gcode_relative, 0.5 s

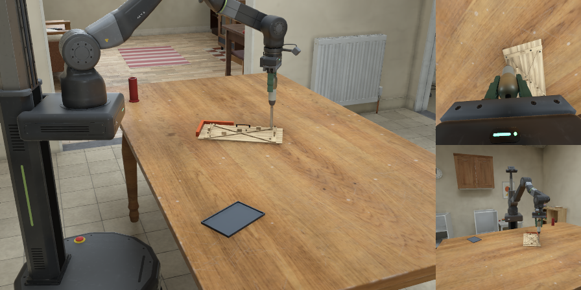R 713 181 935, 1 1 -100, -35 -94 -1, 34. Base. Camera 452 -1508 1420, 3 92 -39, 100 -3 0

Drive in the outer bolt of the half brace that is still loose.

G91 G1 X0.6 Y-0.9 Z-1.1 A0.0 B0.0 C0.0 S1.4
